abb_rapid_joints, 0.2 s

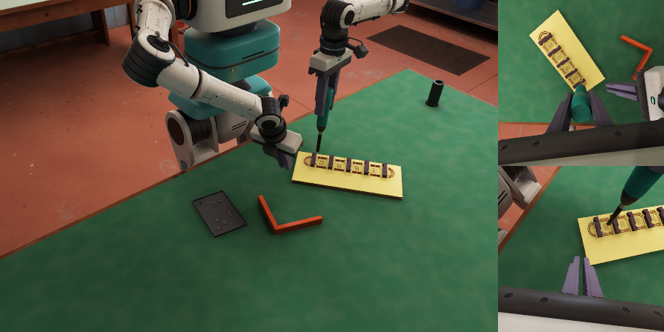R joints 91 37 -124 106 -73 38 -55, 375 -72 63, -14 43 -89, 95 31 0, 8. L joints 86 22 -84 106 -92 95 -86, 393 40 214, 0 0 -100, 17 -99 0, 35. Torso joints 397. Base. Camera 1063 -785 854, -59 50 -63, 63 77 1
T_ROB_R: MoveAbsJ [91.1,37.1,-123.8,105.5,-73.1,38.4,-55.1], vmax, fine, tool0;
T_ROB_R: g_MoveTo 8.3;
T_ROB_L: MoveAbsJ [86.3,21.5,-84.0,106.3,-91.9,95.3,-85.8], vmax, fine, tool0;
T_ROB_L: g_MoveTo 34.6;
Set_torso [396.9];
Set_base [0.0,0.0,0.0];

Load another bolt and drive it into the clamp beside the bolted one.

T_ROB_R: MoveAbsJ [98.0,35.5,-127.5,107.4,-74.6,46.7,-62.6], vmax, fine, tool0;
T_ROB_R: g_MoveTo 9.1;
T_ROB_L: MoveAbsJ [86.7,22.3,-82.9,105.3,-89.8,92.8,-87.3], vmax, fine, tool0;
T_ROB_L: g_MoveTo 24.2;
Set_torso [387.0];
